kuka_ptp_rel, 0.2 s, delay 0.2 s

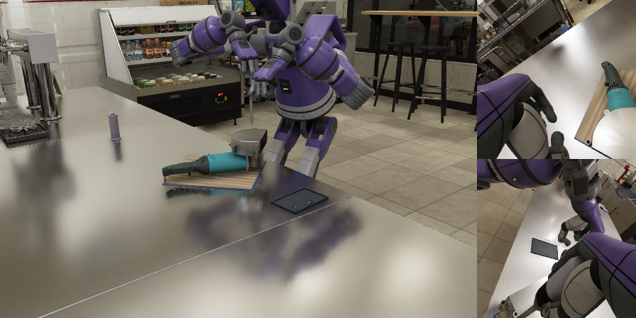R joints 114 18 -63 115 74 -82 36, 411 104 302, -2 5 -100, 52 86 3, 29, tips 15 22 125, 24 66 125, 6 66 125, -10 43 56. L joints 78 49 -22 121 56 -101 31, 510 230 258, 0 -1 -100, -98 18 0, 7, tips 18 -32 106, 18 -63 108, 6 -44 74, -10 -40 66. Torso joints 387. Base. Camera 1616 1043 572, -72 -60 -34, -63 77 -2

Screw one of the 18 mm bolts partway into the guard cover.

R: GRIP(14.3)
